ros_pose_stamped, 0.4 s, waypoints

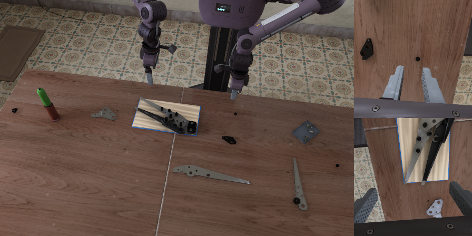R 423 -294 253, -1 1 -100, 100 0 -1, 110. L 420 59 170, 0 0 -100, -100 5 0, 27. Base. Camera 1292 -69 1170, -57 -8 -81, -15 99 1
right_pose: {position: {x: 0.4231, y: -0.2936, z: 0.2534}, orientation: {x: -0.708, y: -0.706, z: 0.000, w: 0.004}}
right_gripper: {position: 0.1100}
left_pose: {position: {x: 0.4198, y: 0.0590, z: 0.1696}, orientation: {x: -0.689, y: 0.725, z: 0.000, w: 0.002}}
left_gripper: {position: 0.0271}
base: {forward: 0.0000, left: 0.0000, turn_left: 0.000}

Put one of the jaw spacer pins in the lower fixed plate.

right_pose: {position: {x: 0.4233, y: -0.2935, z: 0.2534}, orientation: {x: -0.708, y: -0.706, z: 0.000, w: 0.004}}
left_pose: {position: {x: 0.4045, y: 0.0945, z: 0.0907}, orientation: {x: -0.843, y: 0.538, z: -0.002, w: 0.002}}
